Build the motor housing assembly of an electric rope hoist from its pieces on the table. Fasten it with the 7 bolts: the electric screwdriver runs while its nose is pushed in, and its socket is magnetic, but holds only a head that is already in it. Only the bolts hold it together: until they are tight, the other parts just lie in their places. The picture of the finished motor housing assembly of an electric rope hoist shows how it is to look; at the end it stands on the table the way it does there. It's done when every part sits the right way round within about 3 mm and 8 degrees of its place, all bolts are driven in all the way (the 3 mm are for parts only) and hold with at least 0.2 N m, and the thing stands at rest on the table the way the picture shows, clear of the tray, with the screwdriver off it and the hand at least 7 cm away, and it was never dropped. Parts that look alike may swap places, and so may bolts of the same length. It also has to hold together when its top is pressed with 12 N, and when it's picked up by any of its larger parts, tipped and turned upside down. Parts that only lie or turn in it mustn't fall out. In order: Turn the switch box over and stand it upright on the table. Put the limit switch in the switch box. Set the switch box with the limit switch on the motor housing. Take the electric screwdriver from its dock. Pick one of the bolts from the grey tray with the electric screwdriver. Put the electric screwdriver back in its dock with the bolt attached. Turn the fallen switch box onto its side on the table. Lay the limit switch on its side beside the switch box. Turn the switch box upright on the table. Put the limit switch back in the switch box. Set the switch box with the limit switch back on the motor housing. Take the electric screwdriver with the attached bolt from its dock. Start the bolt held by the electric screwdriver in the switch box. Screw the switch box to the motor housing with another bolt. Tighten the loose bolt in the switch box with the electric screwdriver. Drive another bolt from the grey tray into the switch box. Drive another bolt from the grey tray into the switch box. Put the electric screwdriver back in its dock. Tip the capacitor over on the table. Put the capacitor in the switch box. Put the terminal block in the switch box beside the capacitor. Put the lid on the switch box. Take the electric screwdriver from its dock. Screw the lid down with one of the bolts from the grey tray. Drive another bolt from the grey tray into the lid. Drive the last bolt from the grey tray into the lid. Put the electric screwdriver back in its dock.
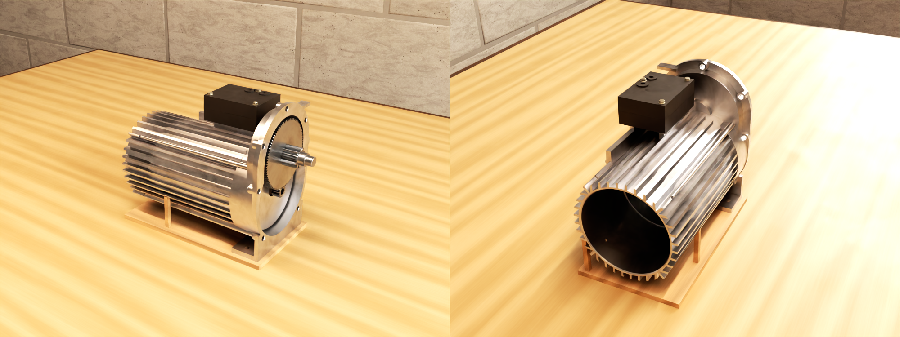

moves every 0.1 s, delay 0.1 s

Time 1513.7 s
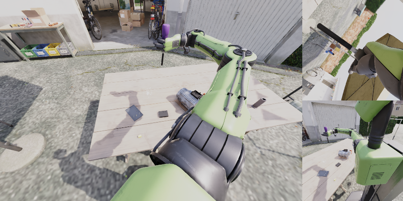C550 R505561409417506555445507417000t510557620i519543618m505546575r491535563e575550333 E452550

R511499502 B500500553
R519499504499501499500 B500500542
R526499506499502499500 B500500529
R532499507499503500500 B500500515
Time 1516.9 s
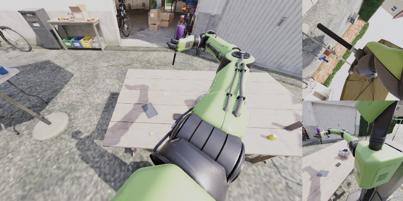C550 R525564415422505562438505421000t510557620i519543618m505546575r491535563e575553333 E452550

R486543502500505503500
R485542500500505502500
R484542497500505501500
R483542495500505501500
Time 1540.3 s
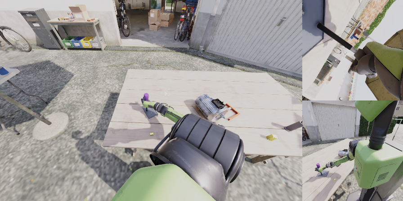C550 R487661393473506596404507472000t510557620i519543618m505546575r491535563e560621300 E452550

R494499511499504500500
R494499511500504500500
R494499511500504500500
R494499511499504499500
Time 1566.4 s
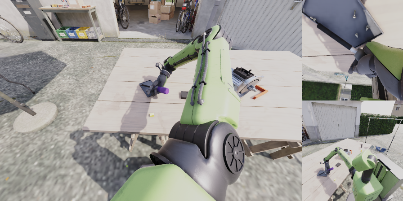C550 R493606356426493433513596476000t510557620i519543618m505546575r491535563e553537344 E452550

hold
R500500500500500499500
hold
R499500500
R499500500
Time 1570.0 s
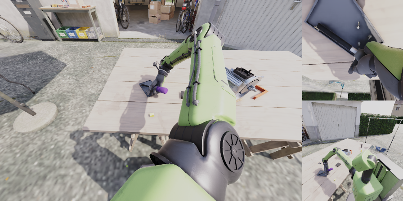C550 R492610359428504431521597485000t510557620i519543618m505546575r491535563e546535345 E452550

R498499498
R498499498
hold
hold
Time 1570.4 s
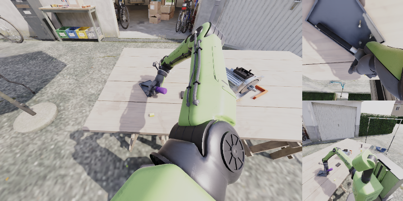C550 R491610359428504431520597485000t510557620i519543618m505546575r491535563e546535345 E452550

R502498500499500500500
R505496500498501501500
R505495495496502503500
R503495491495502504500
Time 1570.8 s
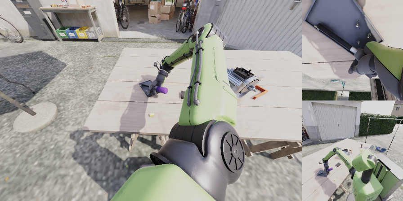C550 R492609358427501432518597482000t510557620i519543618m505546575r491535563e548536345 E452550

R501496493
hold
hold
hold
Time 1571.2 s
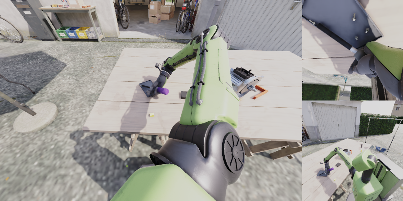C550 R493607356426496433515596478000t510557620i519543618m505546575r491535563e551537344 E452550

hold
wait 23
R497501499
R494502497501502499500
R492503498502502498500
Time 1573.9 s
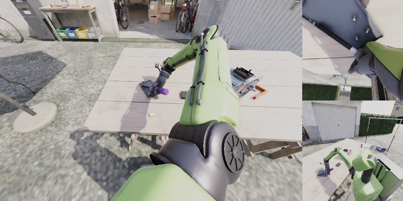C550 R492608356426496433515596478000t510557620i519543618m505546575r491535563e551537344 E452550

R494503500503500497500
R495503502503499497500e493498502
R496503504502499497500
R497502504502499497500
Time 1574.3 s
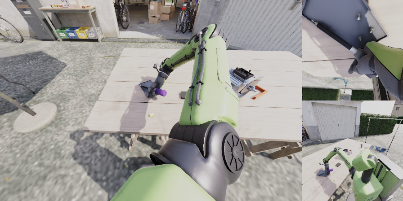C550 R490610356426500433517597481000t510557620i519543618m505546575r491535563e550536345 E452550

R497500504502499497500
R497500503502499498500
R498501503502499498500
R498501503502499497500
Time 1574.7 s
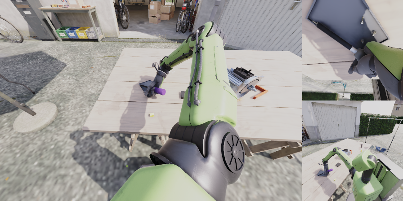C550 R489610358426504433520597485000t510557620i519543618m505546575r491535563e547535345 E452550

R498500503502499497500
R498500503501499497500e494499501
R498501503501499497500
R497501503501498496500
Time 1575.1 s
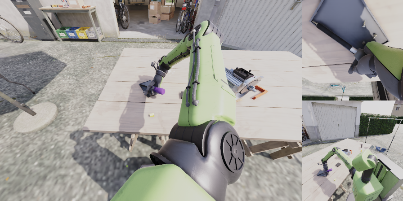C550 R488611359427508432523596487000t510557620i519543618m505546575r491535563e545534346 E452550

R496502503500496492500
R496502503499496492500
R498501502499498495500
R499501502t510526485
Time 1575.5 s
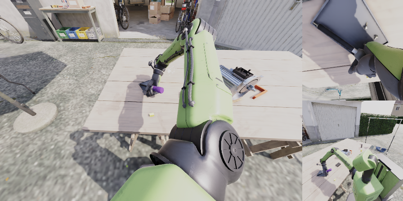C550 R487612361430515430531594489000t510557620i519543618m505546575r491535564e538533348 E452550

R497502502500497498500
R496502502500497497500
R497502501500497497500
R499502500
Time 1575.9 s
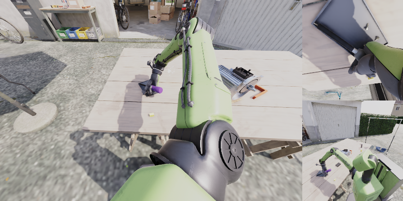C550 R485612362431518430533594491000t509557620i519543618m505546575r490536564e536532348 E452550

R499502501499497498500
R499502501499496498500
R499503501
Rt510526485m501500497
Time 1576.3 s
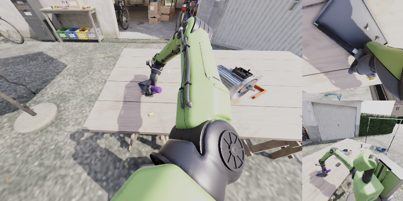C550 R484613363431521431535593493000t510557620i519543618m505546574r490536564e534532348 E452550

hold
hold
hold
R503501499497496501500
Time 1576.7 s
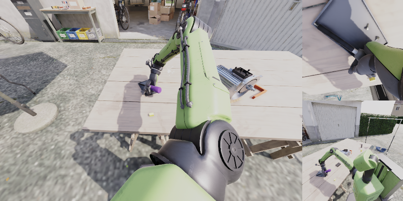C550 R484613363431522431536593494000t510557620i519543617m506546574r490536564e533532349 E452550

R506498497495497502500
R507497496494497503500
hold
R505498496
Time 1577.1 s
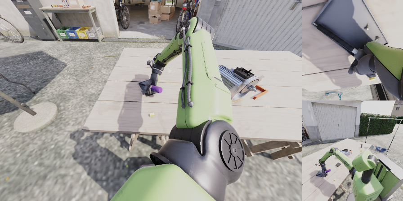C550 R485612362430518431533594491000t510557620i519543617m506546574r490536564e536532347 E452550

R504499497
hold
hold
Rr500501496
R503498498498500501500
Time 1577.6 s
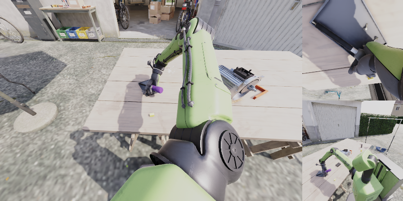C550 R486612362431517430532594491000t510557620i519543617m506546575r490536564e537532347 E452550

R505496497498502505500
R507494495498503507500
R506494495498502505500
R504494496497501503500
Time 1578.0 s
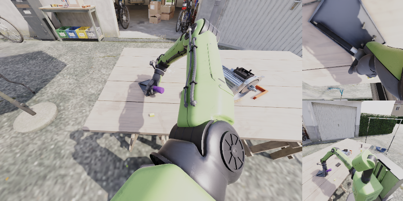C550 R488611360428511431525596489000t510557620i519543618m506546574r490535564e543533346 E452550

R503494497496501502500
R502494498496501502500
R501496498
hold
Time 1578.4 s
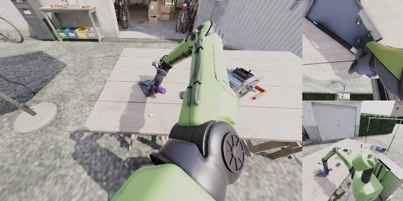C550 R490608359426504432520597484000t510557620i519543618m506546574r490535563e547534345 E452550

hold
hold
hold
hold
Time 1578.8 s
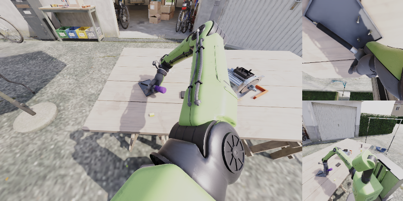C550 R490607359427503432520597483000t510557620i519543618m506546574r490535563e547534345 E452550

hold
R502499498499501501500
R504497496498502503500
hold
hold
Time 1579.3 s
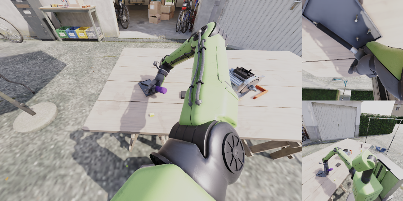C550 R491607358426500433517597481000t510557620i519543618m506546574r490535563e550535344 E452550

hold
hold
hold
hold
hold
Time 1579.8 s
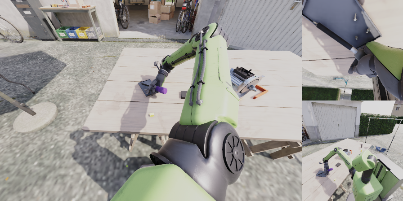C550 R491606358425499433516597480000t510557620i519543618m506546574r490535563e550535344 E452550

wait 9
Ri502490494
Rt510525486
hold
hold
Rt510526485
hold
hold
hold
hold
hold
hold
hold
R499494500499501500500
R499483500497502502500
